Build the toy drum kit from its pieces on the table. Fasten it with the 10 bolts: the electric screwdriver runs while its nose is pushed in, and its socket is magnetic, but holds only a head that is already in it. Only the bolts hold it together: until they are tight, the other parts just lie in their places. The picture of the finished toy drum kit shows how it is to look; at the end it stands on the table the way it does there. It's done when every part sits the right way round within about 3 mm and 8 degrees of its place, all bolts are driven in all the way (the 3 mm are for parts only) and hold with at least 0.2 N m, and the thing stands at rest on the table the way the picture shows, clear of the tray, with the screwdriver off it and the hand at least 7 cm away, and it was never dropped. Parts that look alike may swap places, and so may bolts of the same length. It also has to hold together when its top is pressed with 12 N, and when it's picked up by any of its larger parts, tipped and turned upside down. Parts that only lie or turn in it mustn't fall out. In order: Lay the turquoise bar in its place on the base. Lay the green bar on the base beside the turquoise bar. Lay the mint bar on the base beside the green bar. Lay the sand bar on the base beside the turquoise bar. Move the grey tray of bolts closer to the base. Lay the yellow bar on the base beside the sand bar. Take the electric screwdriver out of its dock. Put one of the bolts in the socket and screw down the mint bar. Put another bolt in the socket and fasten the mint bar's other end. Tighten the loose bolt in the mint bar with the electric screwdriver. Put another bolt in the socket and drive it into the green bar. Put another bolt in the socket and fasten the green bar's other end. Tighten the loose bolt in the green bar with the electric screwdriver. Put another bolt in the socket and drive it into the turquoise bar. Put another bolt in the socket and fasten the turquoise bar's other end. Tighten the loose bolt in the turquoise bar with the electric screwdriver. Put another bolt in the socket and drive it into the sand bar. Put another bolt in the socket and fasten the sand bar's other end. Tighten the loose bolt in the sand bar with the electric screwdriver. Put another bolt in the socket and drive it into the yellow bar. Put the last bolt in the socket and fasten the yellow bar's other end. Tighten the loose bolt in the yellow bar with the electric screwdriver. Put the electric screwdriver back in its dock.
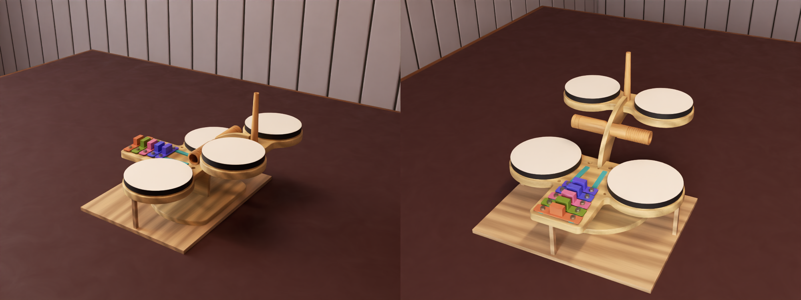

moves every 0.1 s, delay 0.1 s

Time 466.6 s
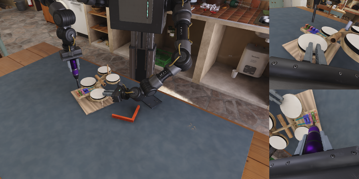C538 R414647482500600500413500451035e377548521 L455680472408524532533500594010e567623473

R522492496500520500500 L532495501490502488500
R521492497500520500500e513495489 L536504507486504483500
R520492497500521500500 L539511509483505478500
R520492497500521500500 L540514510482506477500
R521493497500521500500 L541513510482507476500
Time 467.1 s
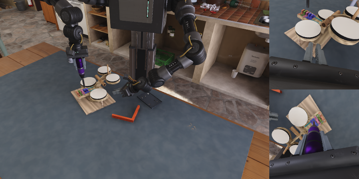C538 R425643480500600500401500485035e383546515 L473683475422557527541512591010e578605465

R522492496500521500500 L543512511483508475500e495459485
R522492496500521500500 L544511511484509475500
R521492497500521500500 L545511511485509475500e486469491
R520492497500521500500 L544510510485510475500e483478494
R520493497500521500500 L544510509486510474500
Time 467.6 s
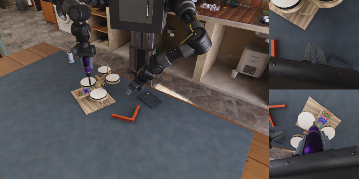C538 R436639478500600500403500522035e390545511 L495688480457589515559515579010e574589459

R522493496500520500500 L544510508487510474500e469486496
R522492496500520500500e516495491 L543509508488511474500e467494499
R521492496500521500500 L538511508490510477500
R521492496499521500500 L526515506493507483500e476514504
R520494496500521500500 L515520504496504489500
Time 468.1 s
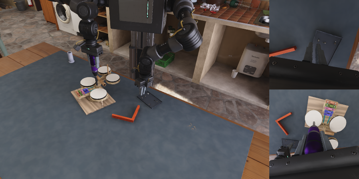C538 R446636476500600500417500556035e398544506 L514694483495600501575503566010e561587459

R519495496500519500500 L506521503
R516498497500516500500 L502517501
R511504499500511500500
R506508499500506500500
R502512500 L499500501
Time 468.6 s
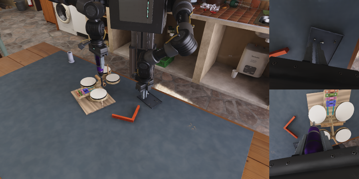C538 R453637474500600500433500574035e403546503 L516700484499600500576500565010e559593460

R501511501499501500500
R500506501
hold
hold
hold
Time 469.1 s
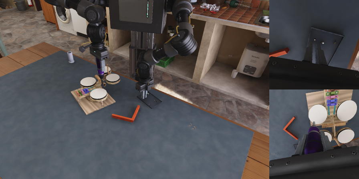C538 R453640474500600499434500575035e403549502 L516700484499600500576500565010e559593460

hold
hold
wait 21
L500501500
L498504501
L497507502
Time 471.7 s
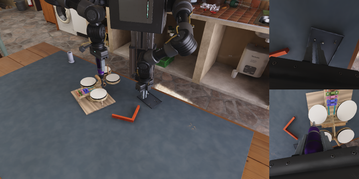C538 R453640474500600499433500575035e403549502 L515701484499600500576500565010e559594461

L498508502
L499507501
L500504501
hold
L500501500500500500497
hold
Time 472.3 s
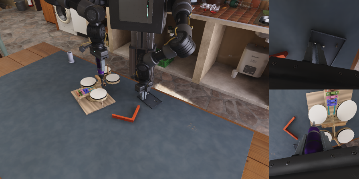C538 R453640475500600499433500575035e403549502 L515704485499600500576500565010e558596461

hold
L500501500500500500497
hold
hold
hold
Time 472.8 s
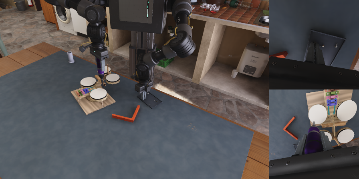C538 R453640475500600499433500575035e403549502 L515704485500600500576500565002e557596461

hold
L500501500500500500507
hold
hold
hold
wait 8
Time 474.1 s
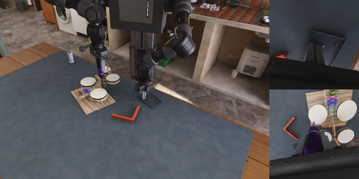C538 R453640475500600499433500575035e403549502 L515704485500600500576500565003e557596461

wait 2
L500497499500500500490
L499489499500500501500
L495482499501498503500
L488480498503496507500
L479481496506495513500
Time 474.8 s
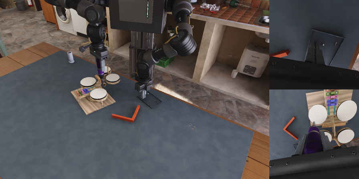C538 R453640474500600499433500575035e403549502 L513699484497600501575501566002e560592460

L469484493508493519500
L463487491510491523500
L461489491512490524500
L461488491513490525500
L461488491513490524500
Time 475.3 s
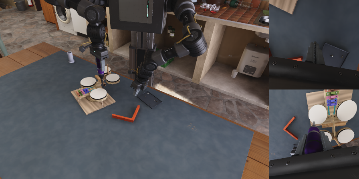C538 R453640474500600499433500575035e403549502 L497692481463592514562513577002e576596461

L461488490514491524500
L462488491515492524500
L463488491515492524500
L463488490516492523500
L463487490517493523500
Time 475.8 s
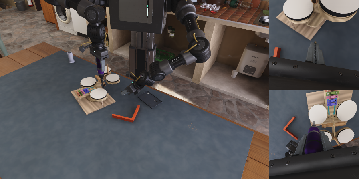C538 R453640474500600499433500575035e403549502 L479686476431568525546514588002e582606465

L464486490517495523500
R500499500 L466487492516496520500
L469490494513497517500
L472494497510497512500
L476498501506498507500
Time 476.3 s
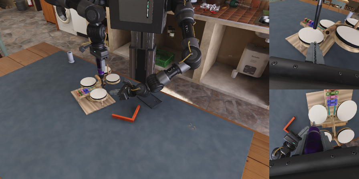C538 R453640474500600499433500575035e403549502 L461679471410529533535502594002e573624474

L479500505503499504500
L482502506
L486503505
hold
L498501501
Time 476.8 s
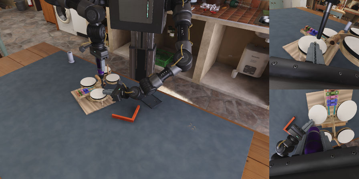C538 R453640474500600499433500575035e403549502 L451680473408523533534500594002e565627476

hold
hold
hold
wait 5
R499502499
R498504498
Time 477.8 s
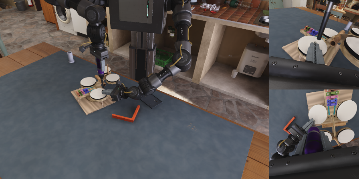C538 R453641474500600499433500575035e403549502 L451680473408523533534500594002e565627476

R497505497
R497504498 L500499500
R498503499
R500502500
R500501500
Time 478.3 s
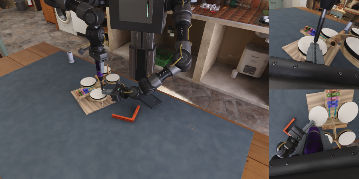C538 R452643473500600499434500575035e403551502 L451680473408523533534500594002e565627476

R500501500500498500500
R500500500500490500500
R500500500500481500500e503495500
R500500500500475500500
R500500501500474500500
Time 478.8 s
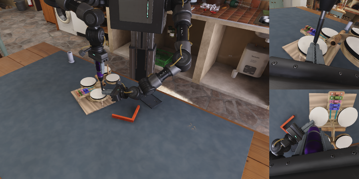C538 R452644473500600500421500562035e403550502 L451680473408523533534500594002e565627476

R500500501500474500500
R500500501500474500500
R500500500500474500500
R500500500500474500500
R500500500499474500500e503494501
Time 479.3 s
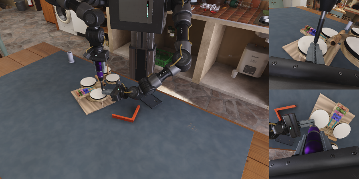C538 R452644473500600500401500516035e404548502 L451680473408523533534500594002e565627476

R500500501499474500500
R500500501500474500500
R500500501500475500500
R500501500500475500500
R500501500500474500500
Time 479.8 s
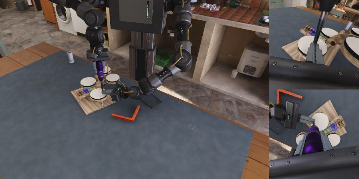C538 R452644473500600500404500471035e405546502 L451680473408523533534500594002e565627476

R500501500500474500500
R500501500500475500500e504494500
R500500501500484500500
R500500501
hold
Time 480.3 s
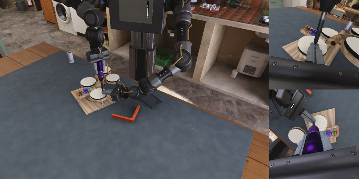C538 R452644473500600500419500441035e407543502 L451680473408523533534500594002e565627476

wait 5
R500500500
R500499500
R501498500
R500498501
hold
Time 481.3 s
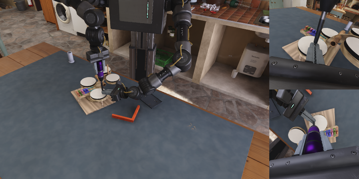C538 R452644473500600500419500442035e407543502 L451680473408523533534500594002e565627476

R499500501
R500502500500502500500
R500502500500511500500
R500501500500521500500
R500500501500525500500
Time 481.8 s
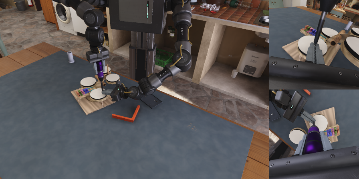C538 R452644473501600500411501454035e406545502 L451680473408523533534500594002e565627476

R500500501500526501500
R501500501500526501500
R501501501500526500500
R501501500500526500500
R500501500500526500500
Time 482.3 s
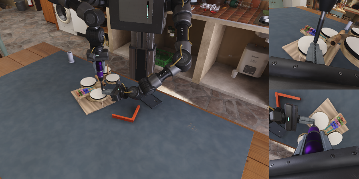C538 R452644473500600500400500498035e405547502 L451680473408523533534500594002e565627476

R500501501500526500500e499503500
R500501501500526500500
R501500501500526500500
R501500500500526500500
R501501500500526500500
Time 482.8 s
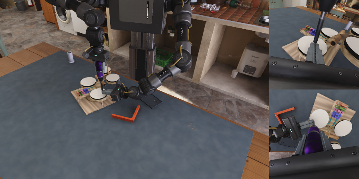C538 R452644473500600500409500543035e404549502 L451680473408523533534500594002e565627475

R500501500500526500500
R500501500500526500500
R500501500500523499500
R500501500500515499500
R501500500499506500500
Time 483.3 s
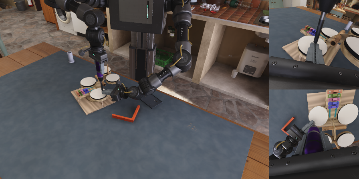C538 R452644473500600500433500574035e403552502 L451680473408523533534500594002e565627475

R501500500
hold
hold
hold
hold
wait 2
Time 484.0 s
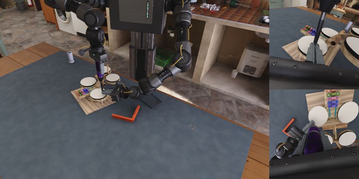C538 R452644473500600500434500575035e403552501 L451680473408523533534500594002e565627475

R500499500
R500495501e500494501
R501491502
R504488503
R505489505
hold
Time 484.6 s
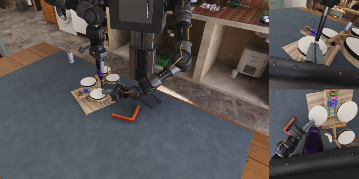C538 R453641474500600500434500575035e403549502 L451680473408523533534500594002e565627476

hold
hold
hold
hold
hold
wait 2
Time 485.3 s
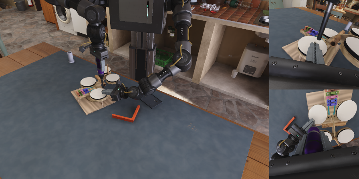C538 R453640474500600500434500575035e403548502 L451680473408523533534500594002e565627476

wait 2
R499501499
R497504498
R496506498
R497505498
R499503499
R500502500
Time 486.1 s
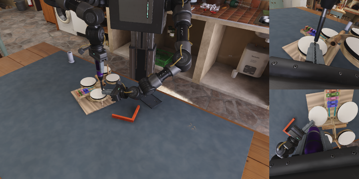C538 R452643473500600500434500575035e403550502 L451680473408523533534500594002e565627476

hold
R500501500500499500500
R500500500500492500500
R500500500500482500500
R500499501500476500500
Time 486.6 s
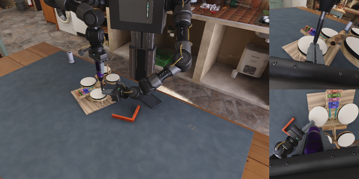C538 R452644473500600500425500567035e403551502 L451680473408523533534500594002e565627476

R500499501500474500500
R500499501500474500500e503494500
R500500501500474500500
R500500500500474500500
R500500500500474500500
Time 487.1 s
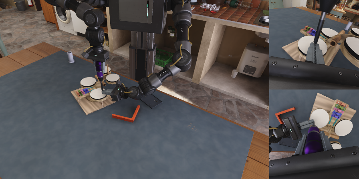C538 R452644473500600500404500527035e404549502 L451680473408523533534500594002e565627476

R500499500500474500500
R500498501500474500500
R500498501500474500500e503493501
R500499501500475500500
R500499500500474500500
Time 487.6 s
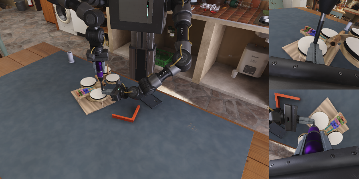C538 R451645473500600500402500482035e405546502 L451680473408523533534500594001e565627476

R500499500500474500500
R500499500500474500500
R500499500500475500500
R500499500500482500500
hold
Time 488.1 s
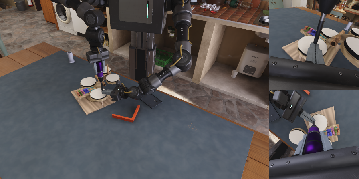C538 R451645473500600500418500443035e406545502 L451680473408523533534500594002e565627476

hold
hold
hold
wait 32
L500500501500500500514
L500500501500500500508
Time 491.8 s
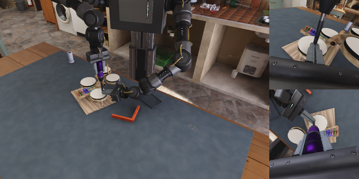C538 R451645473500600500418500442035e406545502 L451680473408523533534500594002e565627476

hold
L501500500
R500498501
R500493501
R499488501e499489504
